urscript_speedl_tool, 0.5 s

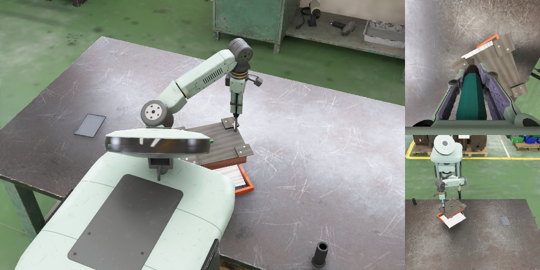R 117 1131 1349, 0 100 0, -22 0 -98, 27. Base. Camera 1448, -1 69 73, 100 1 0

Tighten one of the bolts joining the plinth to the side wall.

speedl(in_tool([0.000, 0.001, 0.001, 0.00, 0.01, 1.27]), a=5)
rq_move(255)
set_base([0.000, 0.000, 0.000])
